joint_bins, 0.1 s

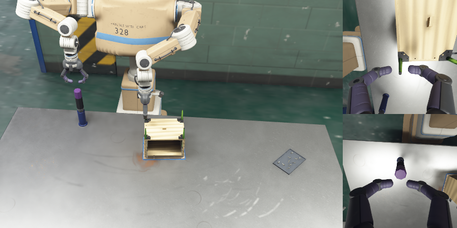R joints 117 40 -116 129 -72 11 85, 311 -270 271, -1 -1 -100, -1 100 -1, 26, tips 0 -22 130, 0 21 131. L joints 98 -1 -117 77 -66 14 -6, 403 83 182, -3 0 -100, 100 9 -3, 32, tips 0 24 130, 0 -24 130. Torso joints 585. Base. Camera 1788 249 1416, -75 -2 -66, -5 100 3

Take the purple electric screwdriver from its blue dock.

128 128 128 128 128 128 128 51 128 128 128 128 128 128 135 130 132 131 123 134 126 68 128 128 128 128 128 128 128 128 128 128
